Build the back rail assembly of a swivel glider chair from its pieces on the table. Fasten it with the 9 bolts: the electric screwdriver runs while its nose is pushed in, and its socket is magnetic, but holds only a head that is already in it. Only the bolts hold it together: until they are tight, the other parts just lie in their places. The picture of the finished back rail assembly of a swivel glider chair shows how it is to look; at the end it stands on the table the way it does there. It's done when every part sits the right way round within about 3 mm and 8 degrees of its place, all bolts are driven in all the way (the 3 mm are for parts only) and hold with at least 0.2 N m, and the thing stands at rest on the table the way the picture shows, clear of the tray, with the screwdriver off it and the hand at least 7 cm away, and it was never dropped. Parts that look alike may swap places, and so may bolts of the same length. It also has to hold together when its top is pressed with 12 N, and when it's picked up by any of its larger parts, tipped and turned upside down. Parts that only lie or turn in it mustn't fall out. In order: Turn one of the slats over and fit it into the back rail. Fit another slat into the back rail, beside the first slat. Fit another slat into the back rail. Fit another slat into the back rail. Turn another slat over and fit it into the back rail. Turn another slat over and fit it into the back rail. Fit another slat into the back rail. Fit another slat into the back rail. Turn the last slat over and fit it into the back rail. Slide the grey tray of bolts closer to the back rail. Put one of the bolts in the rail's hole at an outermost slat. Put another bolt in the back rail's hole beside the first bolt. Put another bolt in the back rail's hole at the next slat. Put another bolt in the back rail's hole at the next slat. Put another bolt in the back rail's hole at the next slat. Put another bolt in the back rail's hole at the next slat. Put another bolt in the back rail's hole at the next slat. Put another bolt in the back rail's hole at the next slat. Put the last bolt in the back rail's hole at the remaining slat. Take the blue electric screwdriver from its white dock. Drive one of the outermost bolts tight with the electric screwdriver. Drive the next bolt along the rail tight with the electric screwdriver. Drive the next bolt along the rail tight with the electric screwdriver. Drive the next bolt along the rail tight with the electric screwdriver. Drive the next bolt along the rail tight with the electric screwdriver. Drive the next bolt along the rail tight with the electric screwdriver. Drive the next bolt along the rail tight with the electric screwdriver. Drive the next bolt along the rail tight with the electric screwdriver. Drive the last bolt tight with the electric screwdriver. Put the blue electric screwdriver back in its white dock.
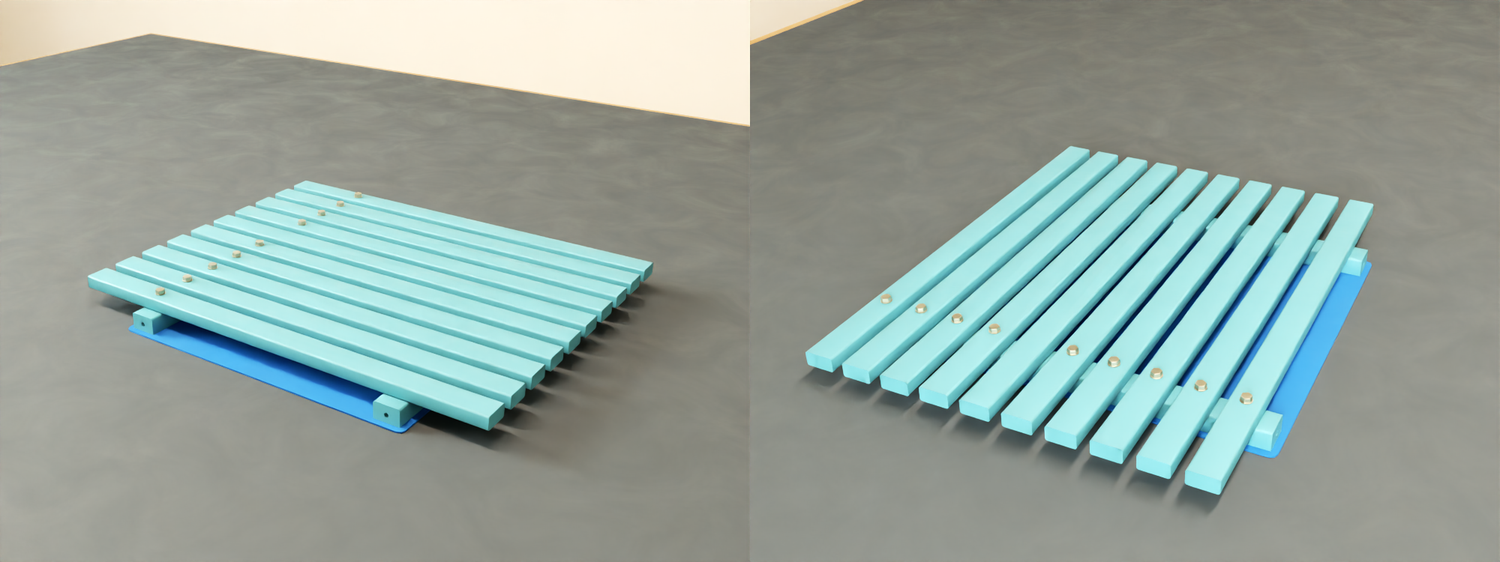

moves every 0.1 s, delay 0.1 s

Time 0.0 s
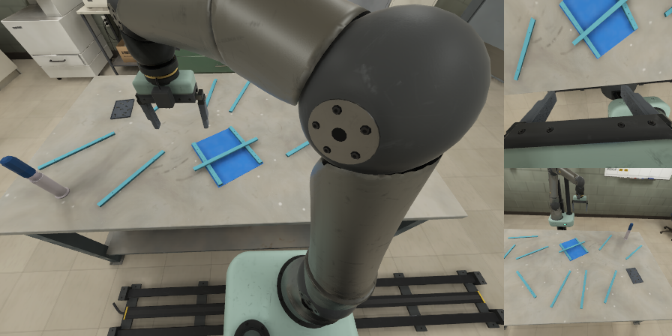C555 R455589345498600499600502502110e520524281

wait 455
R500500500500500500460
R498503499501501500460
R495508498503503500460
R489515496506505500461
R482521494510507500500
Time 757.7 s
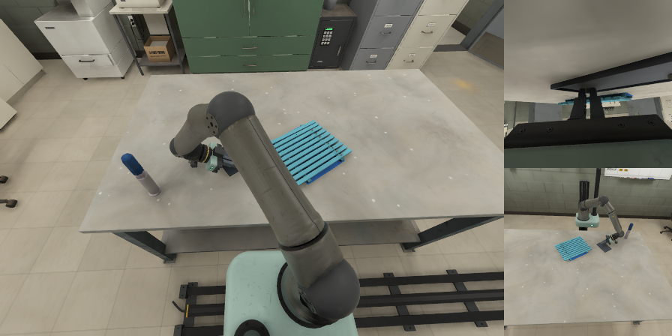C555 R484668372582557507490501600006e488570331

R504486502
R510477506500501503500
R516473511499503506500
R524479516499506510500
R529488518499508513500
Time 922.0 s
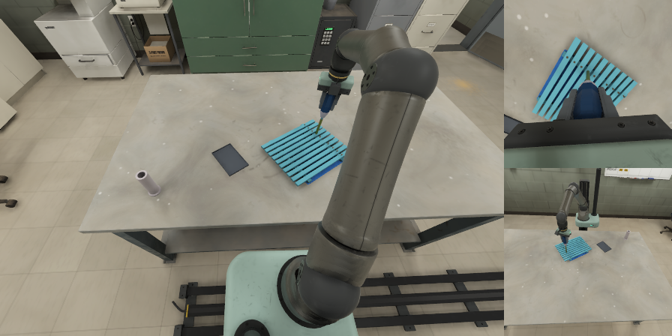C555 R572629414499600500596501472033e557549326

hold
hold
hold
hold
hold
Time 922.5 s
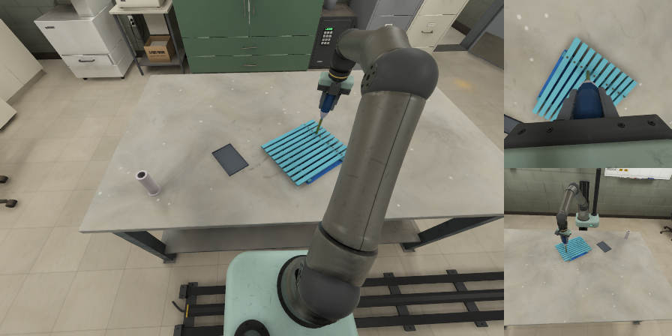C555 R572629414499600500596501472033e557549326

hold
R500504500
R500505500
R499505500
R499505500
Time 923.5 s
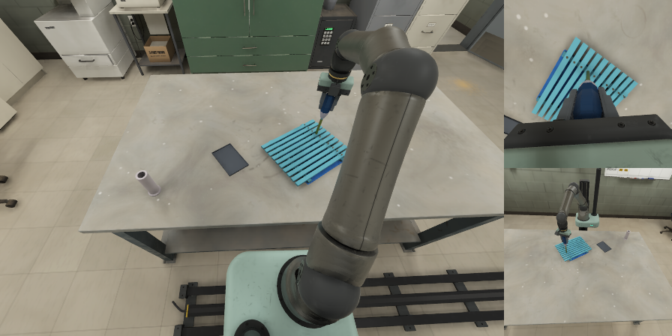C555 R572630414499600500596501472033e558549326

hold
R500504500
hold
R500504501
hold
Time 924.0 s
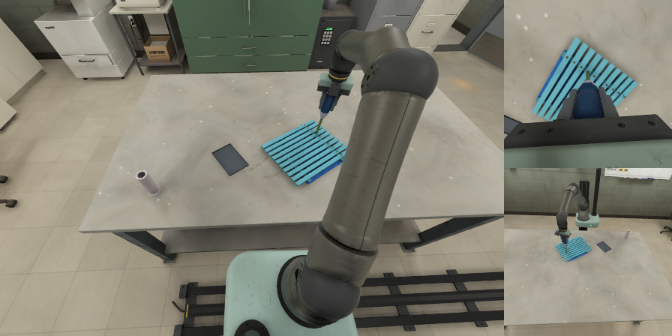C555 R572630414498600500596502472033e558549326

hold
R499504500
hold
R500504500
R500505500
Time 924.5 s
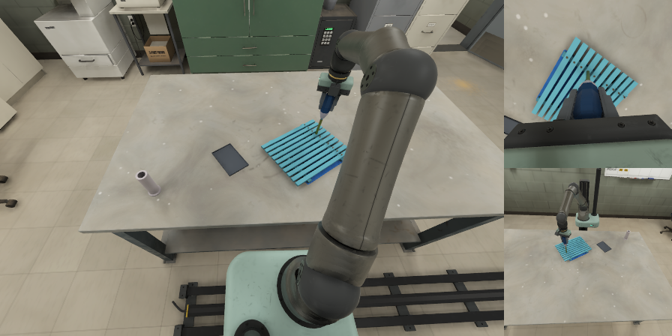C555 R572630414499600500596501472033e558549327

hold
hold
hold
hold
hold
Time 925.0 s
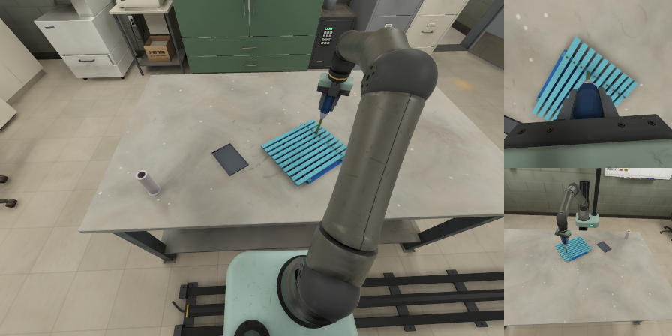C555 R572630414498600500596502472033e558549327

hold
hold
R500505500
hold
hold
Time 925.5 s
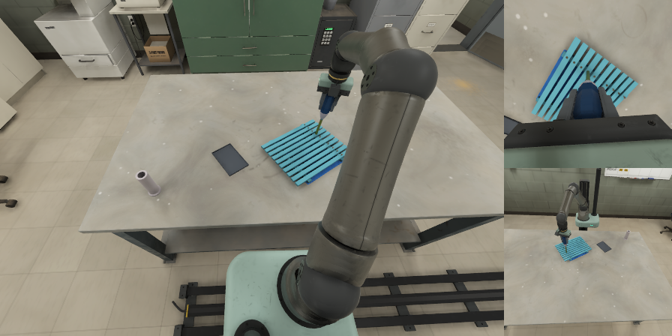C555 R572630414498600500596502472033e558549327

hold
hold
R500505501
hold
hold
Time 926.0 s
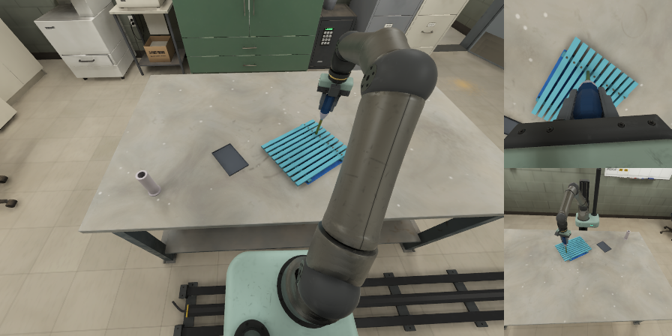C555 R572631414498600500596502472033e558549327

hold
R500505500
hold
hold
hold
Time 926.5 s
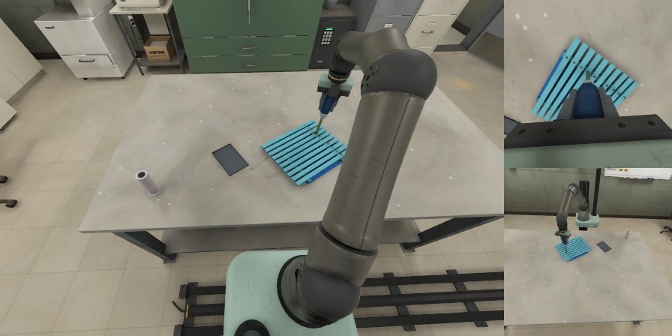C555 R572631414498600500596502472033e558550327

hold
R499505500
hold
hold
hold
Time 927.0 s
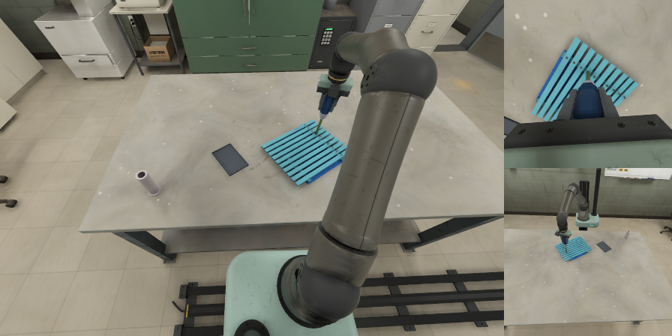C555 R572631414499600500596501472033e558549327

hold
hold
hold
hold
R500504500
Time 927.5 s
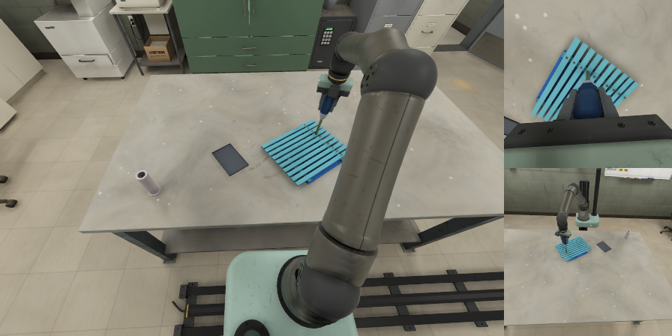C555 R572631414499600500596501472033e558549327

hold
hold
hold
hold
hold
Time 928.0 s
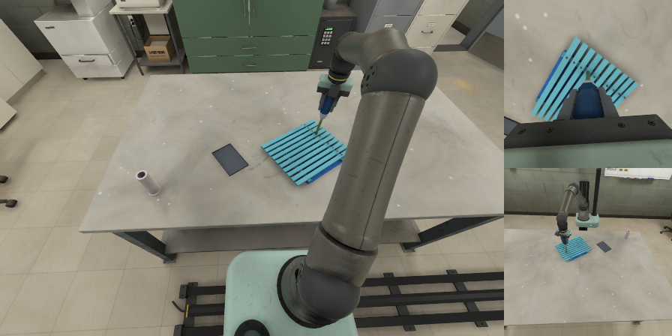C555 R572631414498600500596502472033e558549327

hold
hold
hold
R500500500
R500496500
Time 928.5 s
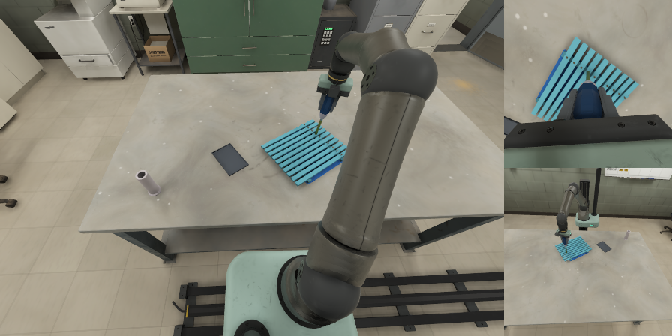C555 R572631414498600500596502472033e558549327

R500495500
R499493500
R499492500
hold
hold
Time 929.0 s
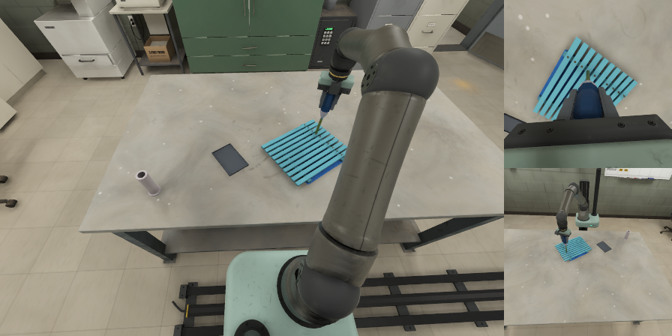C555 R572628414498600500596502472033e558549326

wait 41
R502497497
R504493493
R506493490
R508497489
R507501491
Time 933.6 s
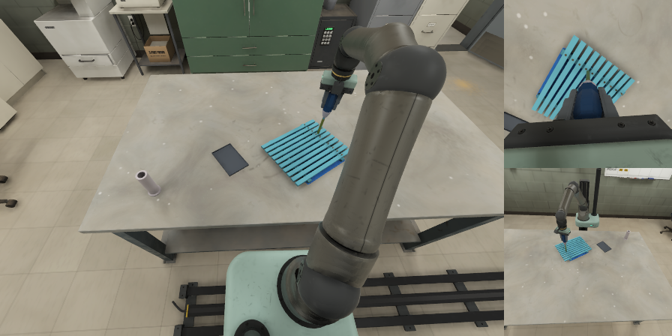C555 R574627411498600500596502472033e558547324

hold
hold
hold
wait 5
R501500500
hold
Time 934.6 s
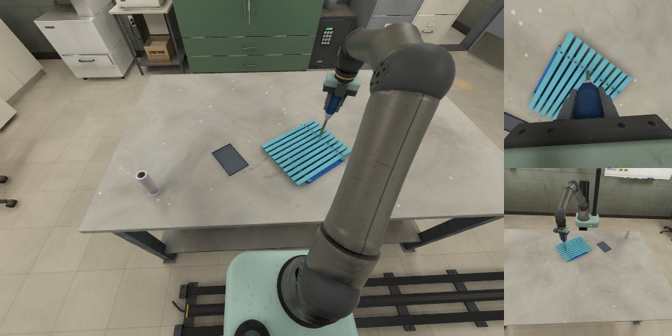C555 R576627409498600500596502472033e558546322

hold
hold
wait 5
R500501500
R500503500
hold
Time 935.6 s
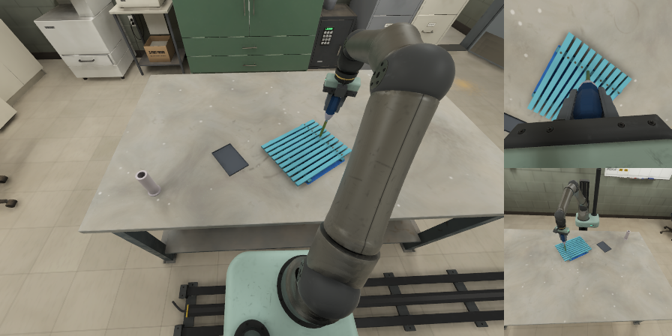C555 R576628409498600500596502472033e559546322

R500501499
R500501498
R500500498
R500501499
hold
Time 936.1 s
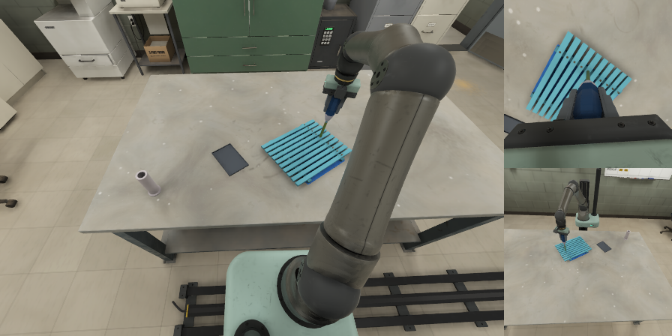C555 R576629408498600500596502472033e559546322

hold
hold
R500502500
hold
hold
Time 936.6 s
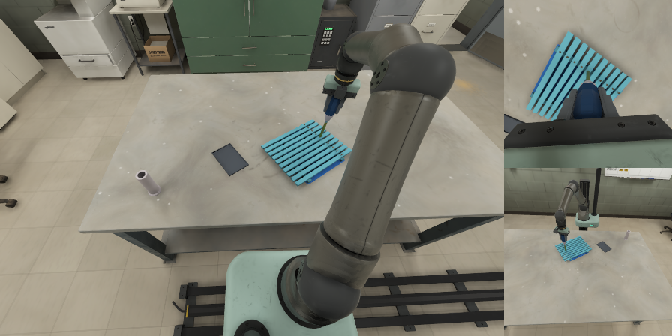C555 R576629408498600500596502472033e559546322

R500502500
hold
hold
hold
R500502500
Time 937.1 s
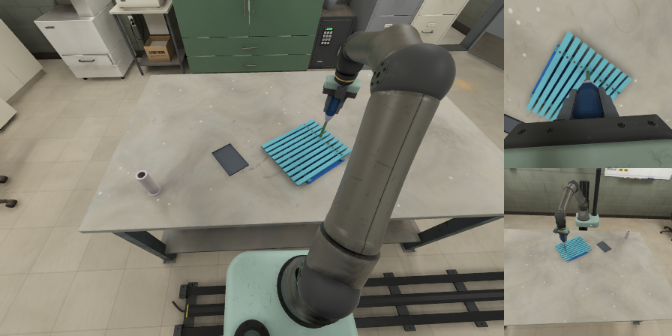C555 R576629408498600500596502472033e559546322

hold
R500503500
hold
hold
hold
hold
